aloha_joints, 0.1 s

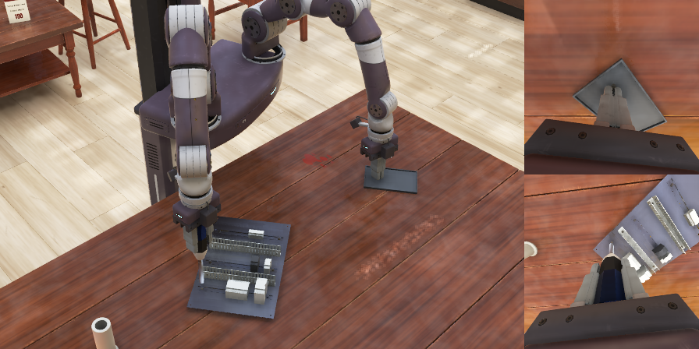R joints 57 15 30 96 0 38 -42, 263 -507 171, 0 0 -100, 26 97 0, 33. L joints -13 49 19 90 5 17 -22, 479 85 16, 8 -4 -100, 51 86 0, 2. Torso joints 683. Base. Camera 860 -1362 1218, -35 68 -64, 89 46 1
[-0.230, 0.851, 0.336, 1.575, 0.082, 0.301, -0.388, 0.02, 1.001, 0.266, 0.523, 1.681, -0.003, 0.669, -0.737, 0.35, 0.683, 0.000, 0.000, 0.000]

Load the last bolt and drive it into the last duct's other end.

[-0.230, 0.846, 0.337, 1.580, 0.080, 0.300, -0.387, 0.00, 1.001, 0.264, 0.522, 1.682, -0.003, 0.671, -0.738, 0.00, 0.683, 0.000, 0.000, 0.001]
